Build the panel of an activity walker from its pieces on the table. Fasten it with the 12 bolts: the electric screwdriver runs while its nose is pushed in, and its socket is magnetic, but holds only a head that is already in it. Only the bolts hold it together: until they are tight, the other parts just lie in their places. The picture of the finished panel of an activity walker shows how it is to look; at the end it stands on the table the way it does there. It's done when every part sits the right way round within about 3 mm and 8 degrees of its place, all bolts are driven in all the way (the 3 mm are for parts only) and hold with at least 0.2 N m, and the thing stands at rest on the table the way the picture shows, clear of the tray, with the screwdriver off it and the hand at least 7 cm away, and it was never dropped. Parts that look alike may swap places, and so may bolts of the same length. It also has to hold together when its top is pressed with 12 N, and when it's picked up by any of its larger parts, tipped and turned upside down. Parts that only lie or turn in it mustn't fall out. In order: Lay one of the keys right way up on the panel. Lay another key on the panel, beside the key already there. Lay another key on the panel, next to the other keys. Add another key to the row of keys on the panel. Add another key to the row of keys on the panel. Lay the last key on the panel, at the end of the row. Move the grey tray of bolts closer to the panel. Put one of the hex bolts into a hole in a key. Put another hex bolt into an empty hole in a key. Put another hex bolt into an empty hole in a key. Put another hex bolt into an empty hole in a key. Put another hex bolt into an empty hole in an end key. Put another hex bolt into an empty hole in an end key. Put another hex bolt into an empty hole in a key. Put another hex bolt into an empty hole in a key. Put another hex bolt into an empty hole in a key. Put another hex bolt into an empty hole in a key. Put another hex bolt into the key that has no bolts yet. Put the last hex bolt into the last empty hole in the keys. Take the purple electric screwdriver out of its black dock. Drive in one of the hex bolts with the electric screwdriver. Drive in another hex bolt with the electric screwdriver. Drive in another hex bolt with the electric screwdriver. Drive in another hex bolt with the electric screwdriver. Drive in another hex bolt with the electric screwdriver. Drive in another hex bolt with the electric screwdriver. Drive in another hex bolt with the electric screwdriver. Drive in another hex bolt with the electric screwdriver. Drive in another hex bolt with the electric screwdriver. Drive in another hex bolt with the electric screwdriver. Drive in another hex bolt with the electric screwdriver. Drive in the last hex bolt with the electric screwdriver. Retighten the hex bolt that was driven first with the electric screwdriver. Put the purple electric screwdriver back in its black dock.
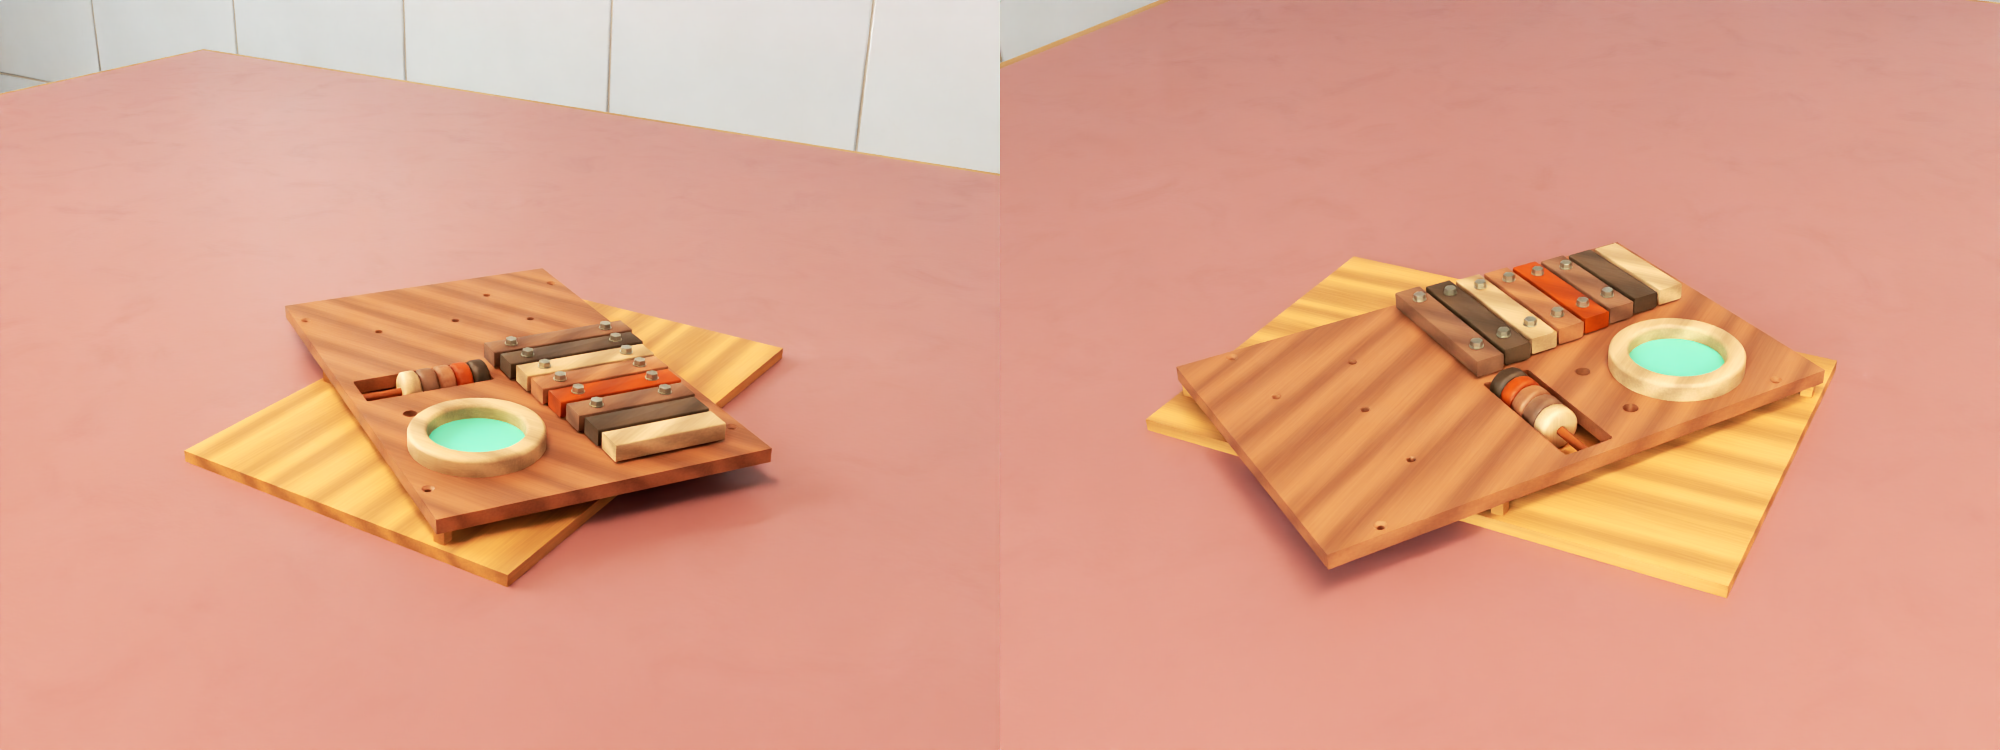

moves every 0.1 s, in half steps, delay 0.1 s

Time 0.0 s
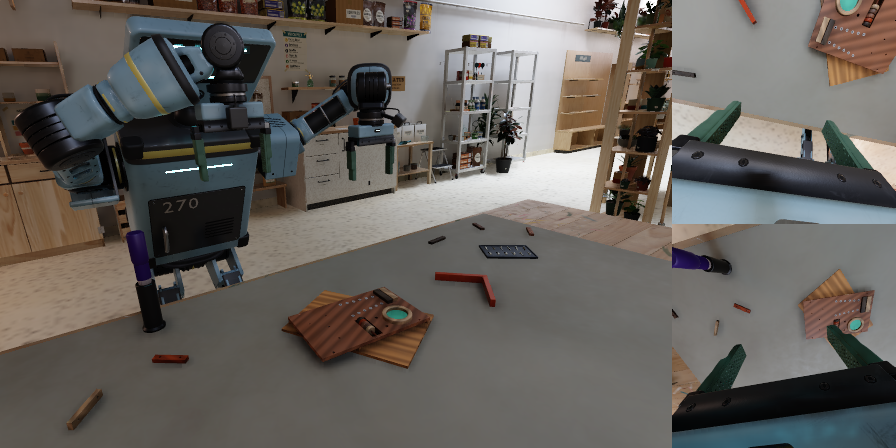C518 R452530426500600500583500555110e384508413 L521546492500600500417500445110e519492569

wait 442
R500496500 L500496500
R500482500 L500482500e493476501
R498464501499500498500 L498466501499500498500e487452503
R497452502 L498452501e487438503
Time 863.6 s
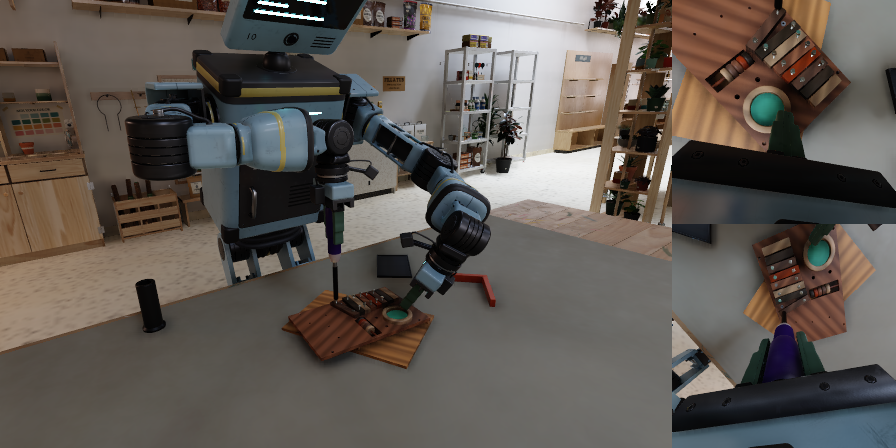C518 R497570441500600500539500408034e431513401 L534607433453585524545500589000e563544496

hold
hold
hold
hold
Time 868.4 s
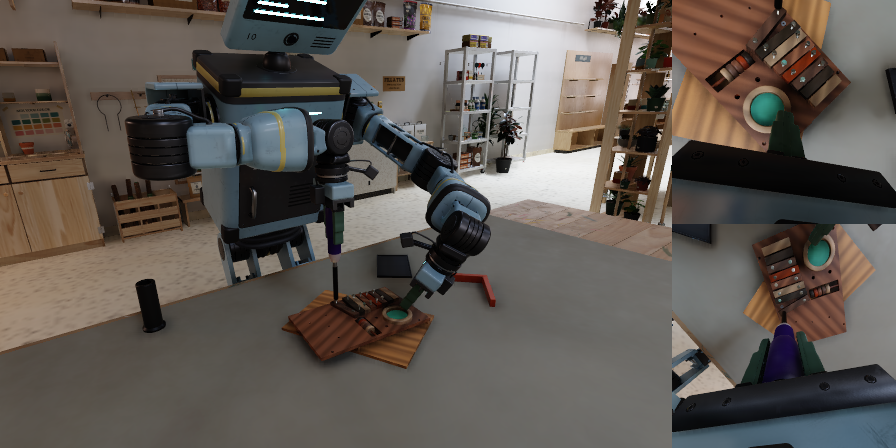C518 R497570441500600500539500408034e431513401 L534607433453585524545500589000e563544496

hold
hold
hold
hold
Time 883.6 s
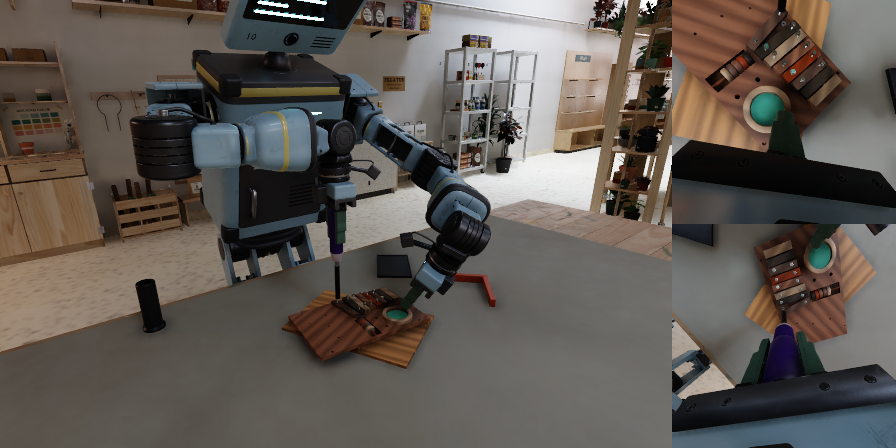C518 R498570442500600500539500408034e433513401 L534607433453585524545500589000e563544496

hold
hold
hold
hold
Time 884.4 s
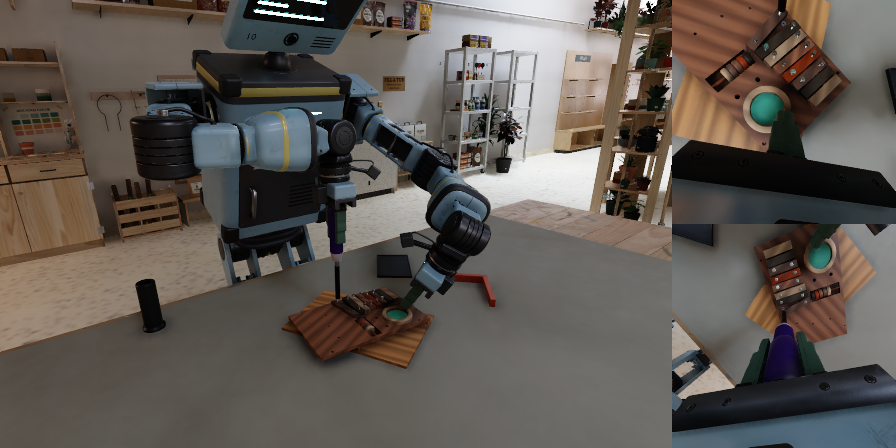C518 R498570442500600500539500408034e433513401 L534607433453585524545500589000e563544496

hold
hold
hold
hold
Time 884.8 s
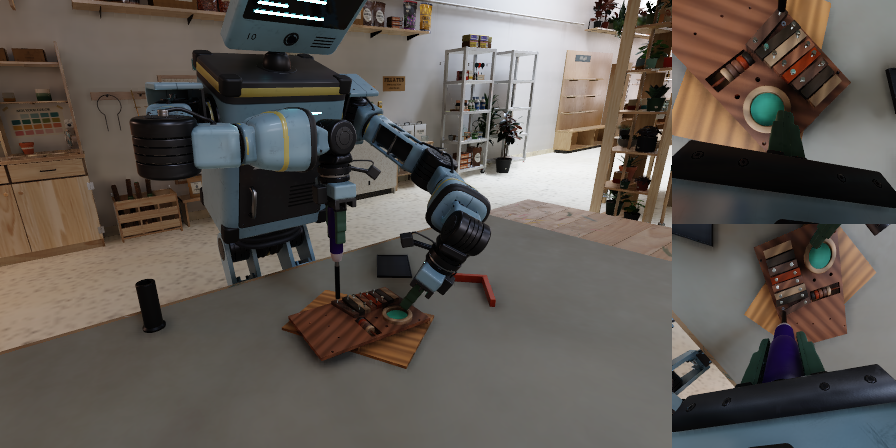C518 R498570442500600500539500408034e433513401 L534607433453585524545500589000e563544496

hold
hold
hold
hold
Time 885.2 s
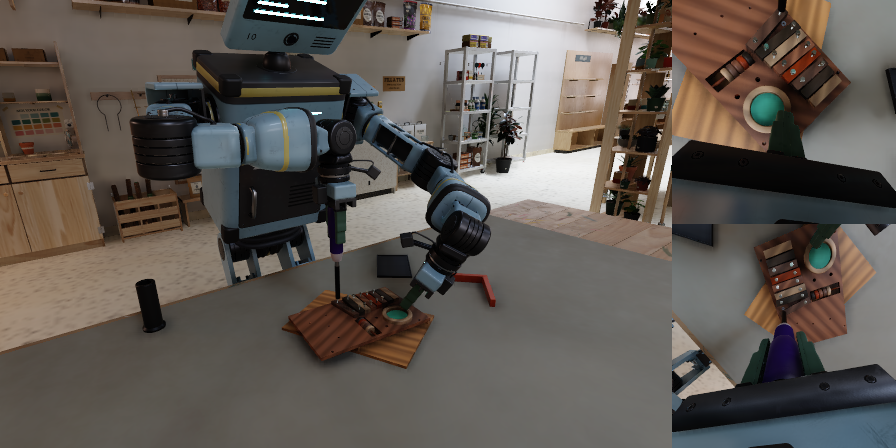C518 R498570442500600500539500408034e433513401 L534607433453585524545500589000e563544496

hold
hold
hold
hold
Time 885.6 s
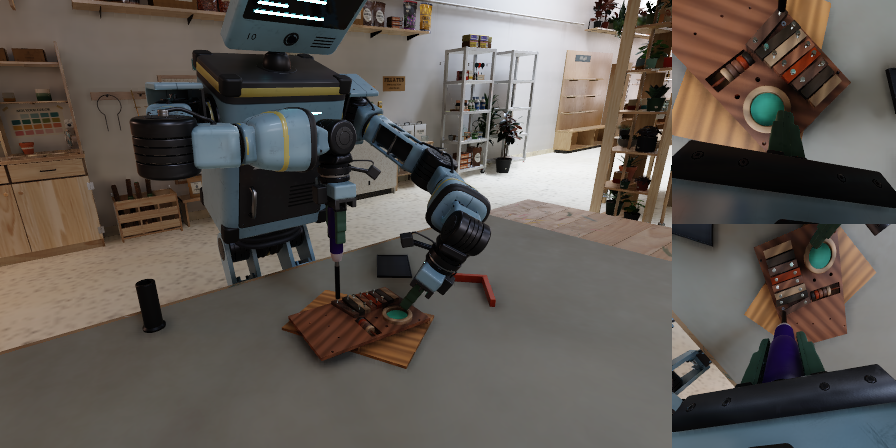C518 R498570442500600500539500408034e433513401 L534607433453585524545500589000e563544496

hold
hold
hold
hold
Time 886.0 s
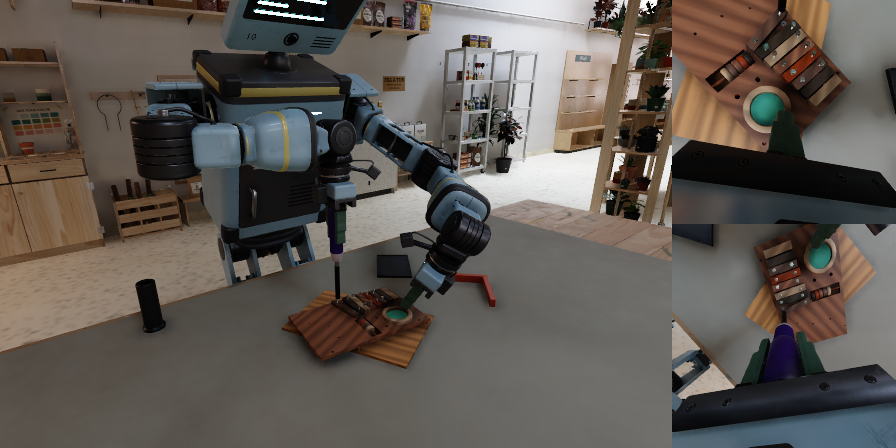C518 R498570442500600500539500408034e433513401 L534607433453585524545500589000e563544496

hold
hold
hold
hold
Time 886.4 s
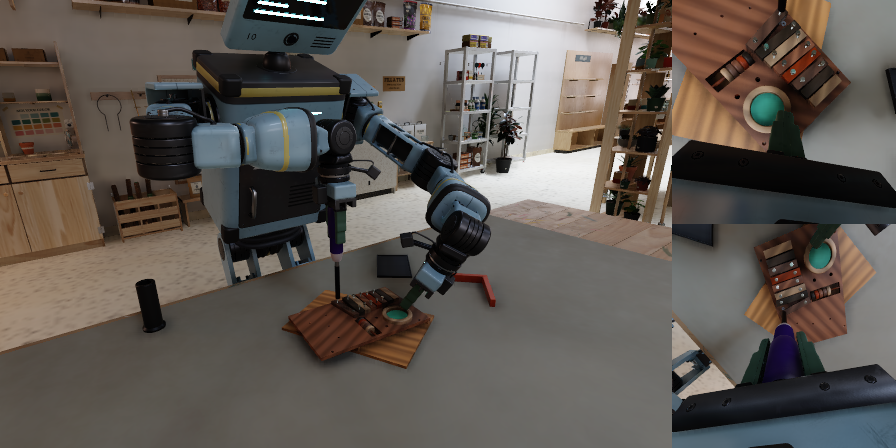C518 R498570442500600500539500408034e433513401 L534607433453585524545500589000e563544496

hold
hold
hold
hold
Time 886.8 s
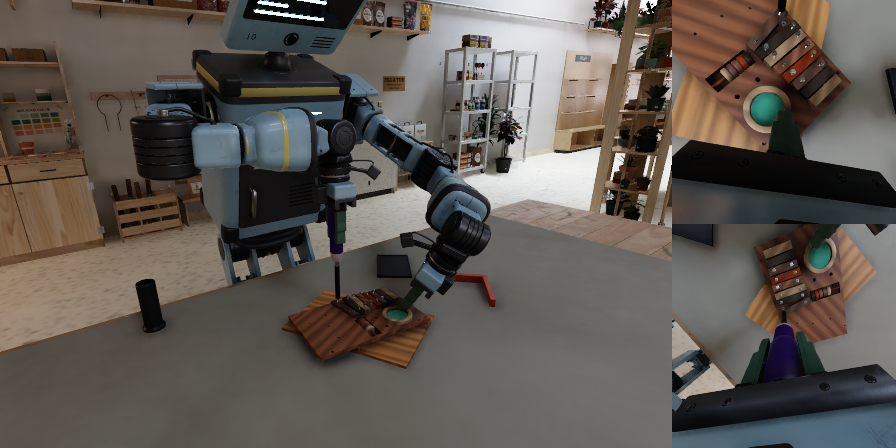C518 R498570442500600500539500408034e433513401 L534607433453585524545500589000e563544496

hold
hold
hold
hold
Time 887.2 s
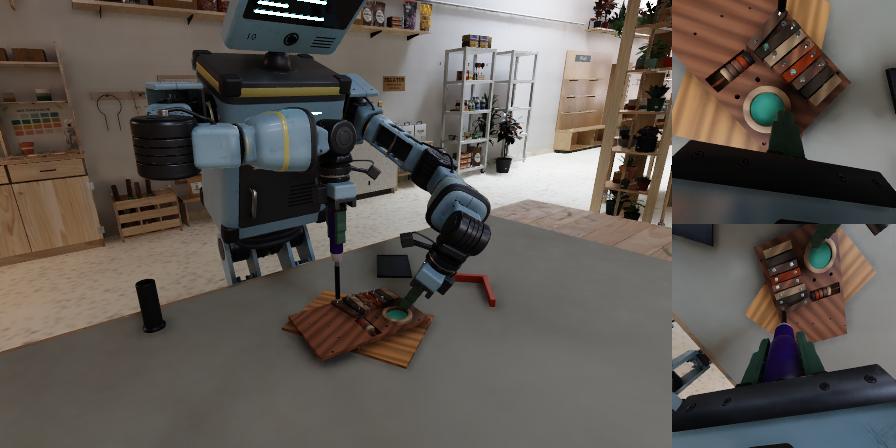C518 R498570442500600500539500408034e433513401 L534607433453585524545500589000e563544496

hold
hold
hold
hold
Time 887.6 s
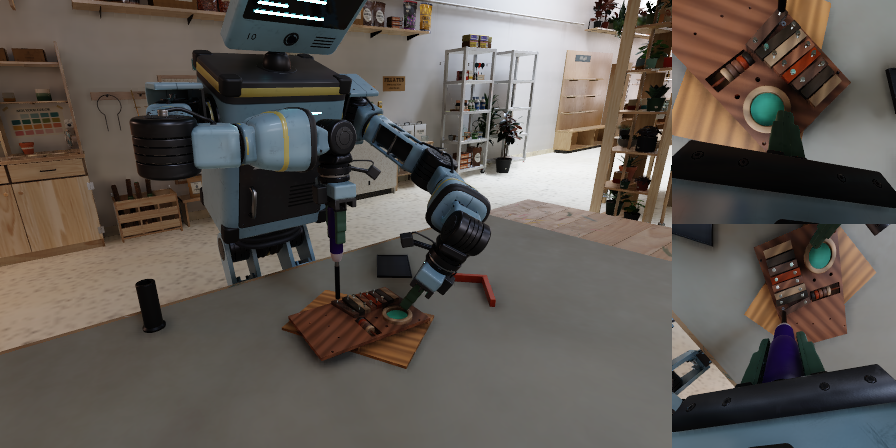C518 R498570442500600500539500408034e433513401 L534607433453585524545500589000e563544496

hold
hold
hold
hold
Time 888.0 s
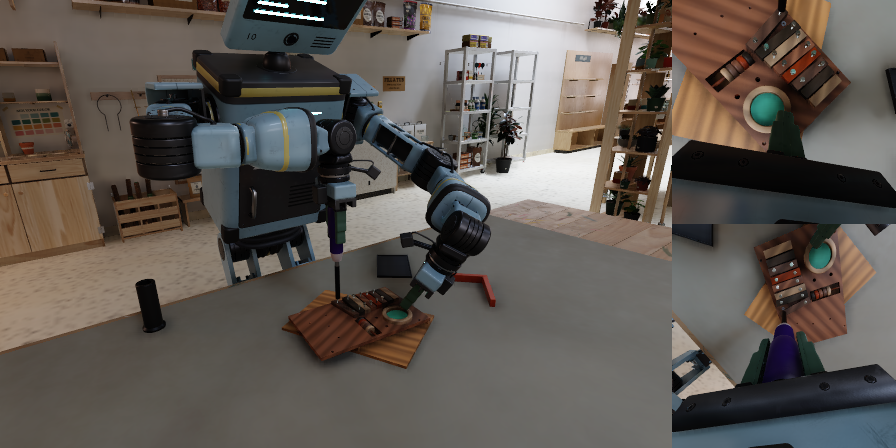C518 R498570442500600500539500408034e433513401 L534607433453585524545500589000e563544496

hold
hold
hold
hold
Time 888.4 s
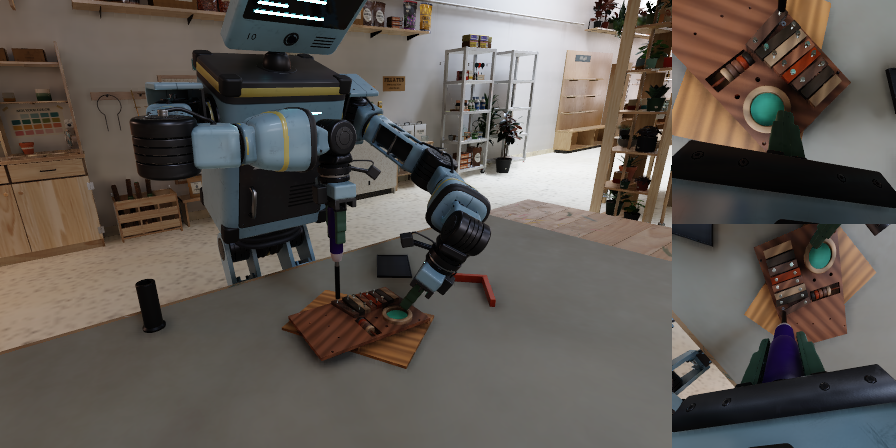C518 R498570442500600500539500408034e433513401 L534607433453585524545500589000e563544496

hold
hold
hold
hold
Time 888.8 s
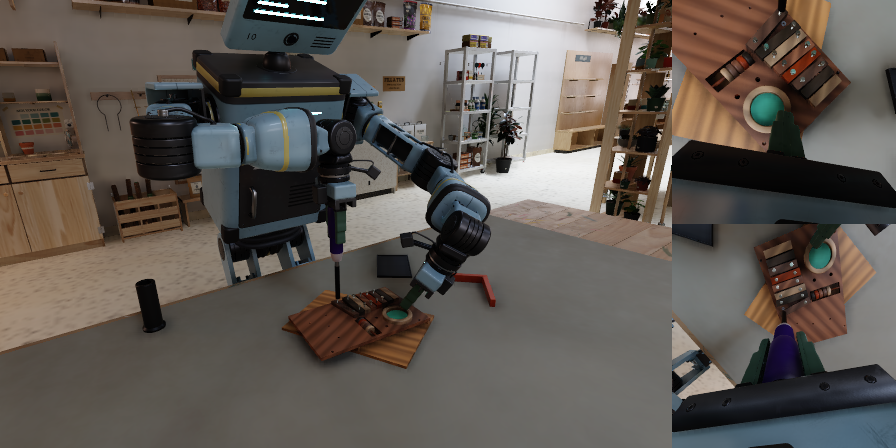C518 R498570442500600500539500408034e433513401 L534607433453585524545500589000e563544496

hold
hold
hold
hold
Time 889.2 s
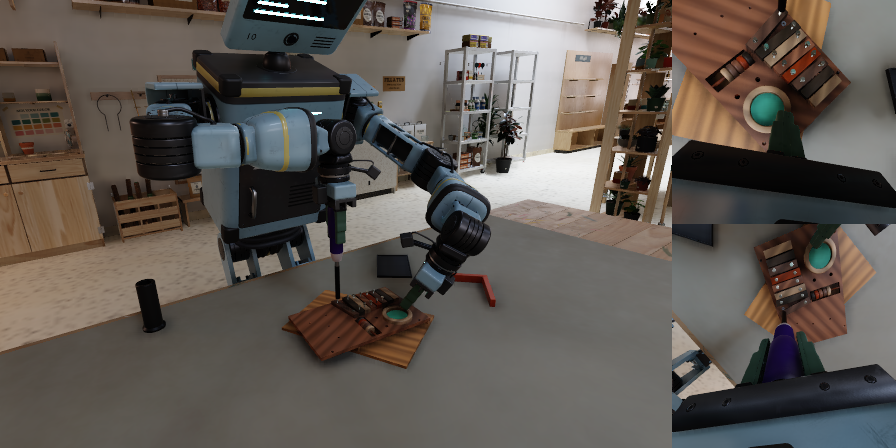C518 R498570442500600500539500408034e433513401 L534607433453585524545500589000e563544496

hold
hold
hold
hold
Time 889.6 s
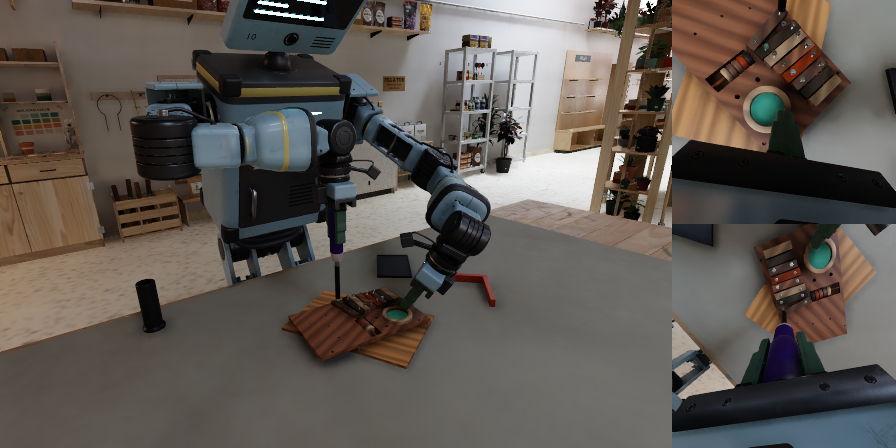C518 R498570442500600500539500408034e433513401 L534607433453585524545500589000e563544496

hold
hold
hold
hold
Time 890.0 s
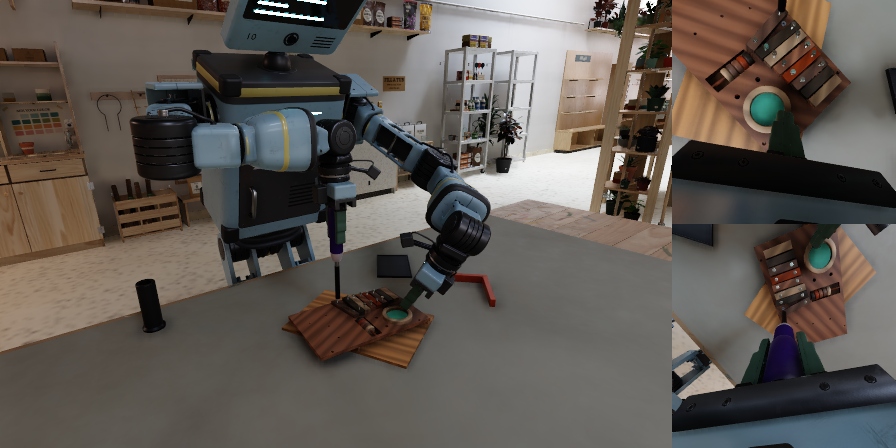C518 R498570442500600500539500408034e433513401 L534607433453585524545500589000e563544496

R502498499
hold
R502496499
hold
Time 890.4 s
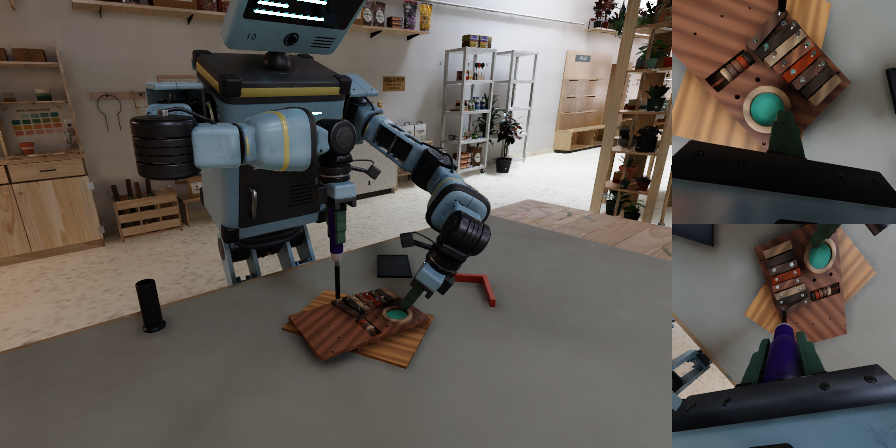C518 R498570442500600500539500408034e433513401 L534607433453585524545500589000e563544496

hold
R503498500
hold
R503496500
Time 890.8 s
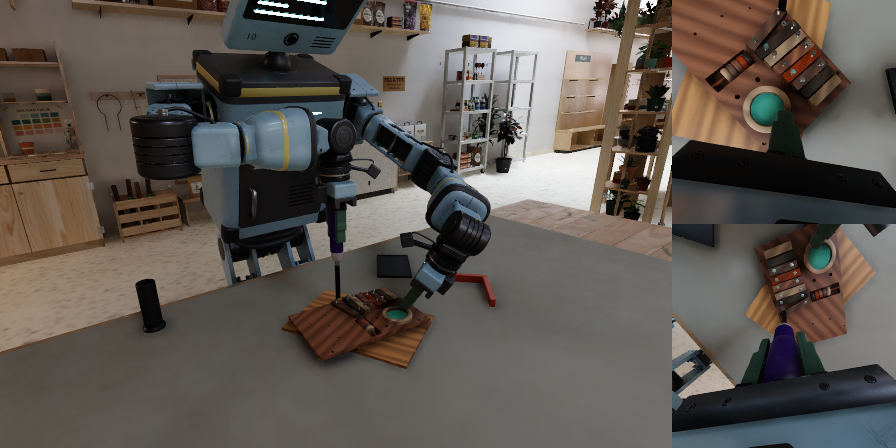C518 R498570443500600500539500408034e433513402 L534607433453585524545500589000e563544496

hold
hold
hold
hold
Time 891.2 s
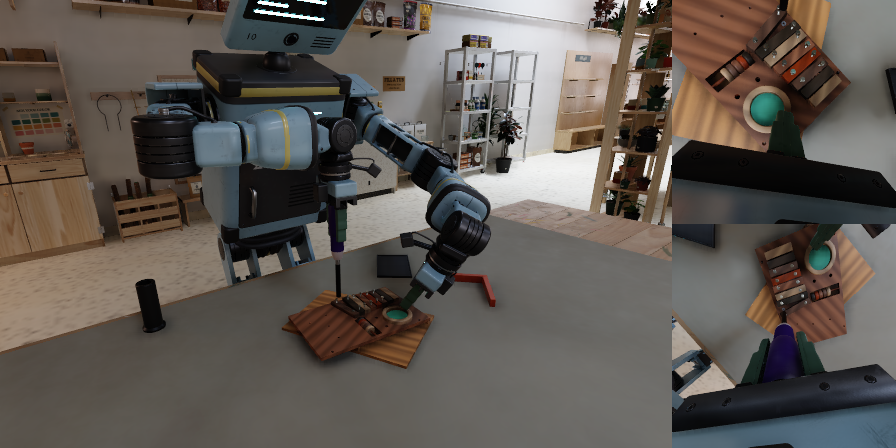C518 R498569443500600500539500408034e433513402 L534607433453585524545500589000e563544496

hold
hold
hold
hold
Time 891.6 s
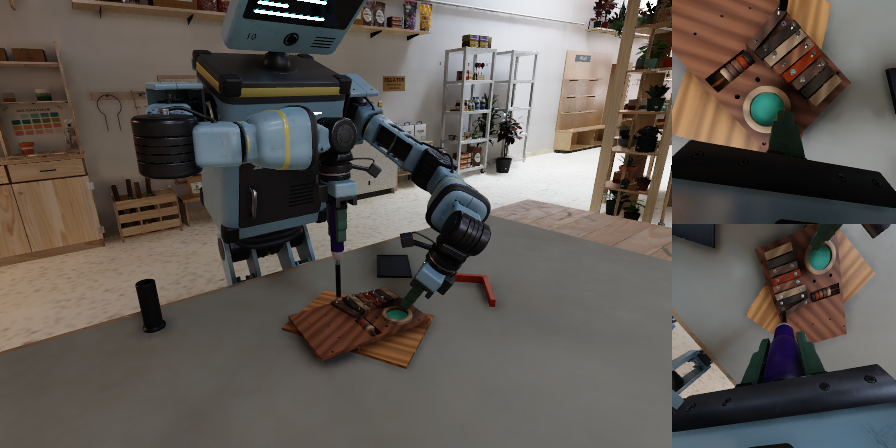C518 R498569443500600500539500408034e433513402 L534607433453585524545500589000e563544496

hold
hold
hold
hold
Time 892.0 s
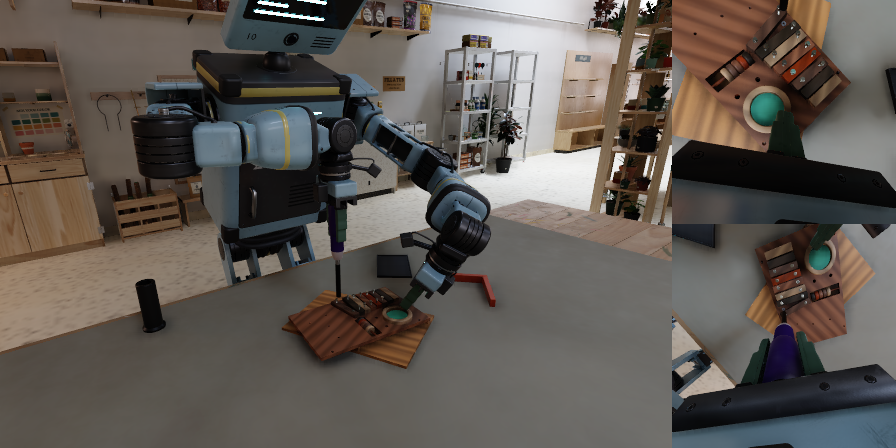C518 R498569443500600500539500408034e433513402 L534607433453585524545500589000e563544496

hold
hold
hold
hold
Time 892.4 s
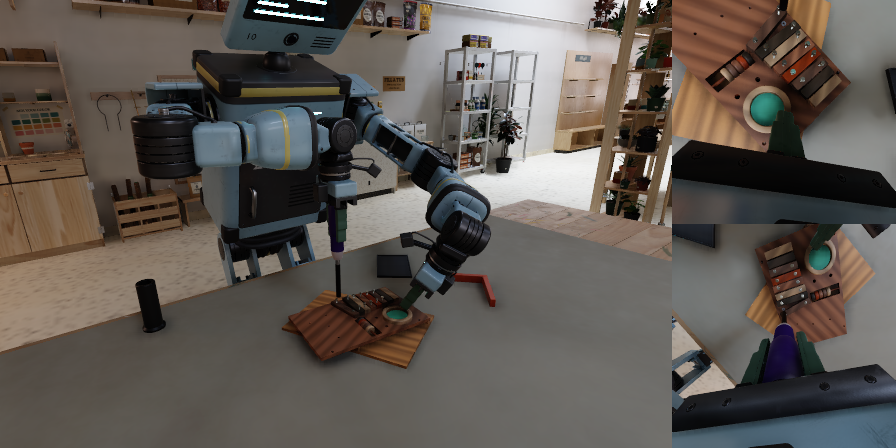C518 R498569443500600500539500408034e433513402 L534607433453585524545500589000e563544496

hold
hold
hold
hold
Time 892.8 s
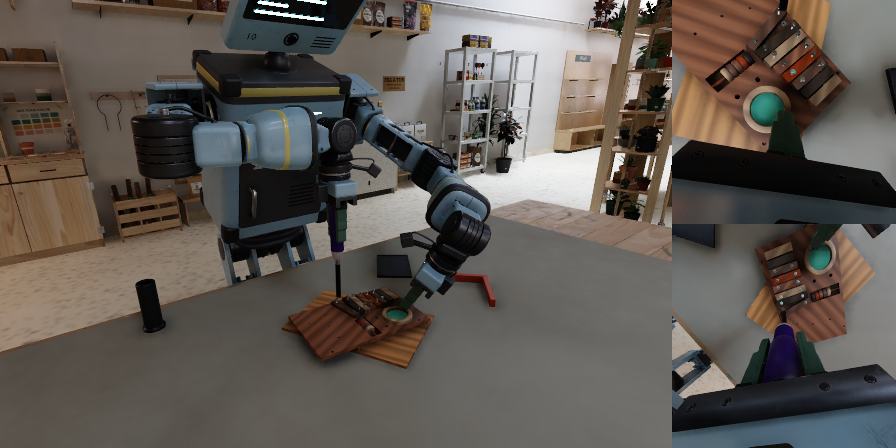C518 R498569443500600500539500408034e433513402 L534607433453585524545500589000e563544496

hold
hold
hold
hold
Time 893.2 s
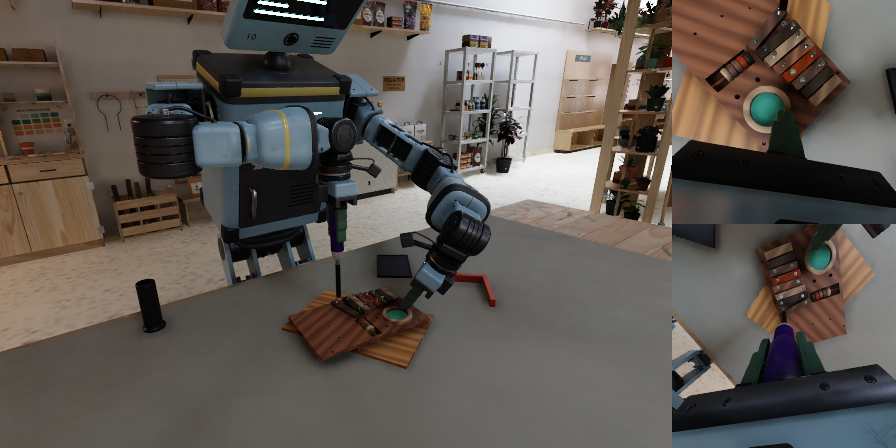C518 R498569443500600500539500408034e433513402 L534607433453585524545500589000e563544496

hold
hold
hold
hold
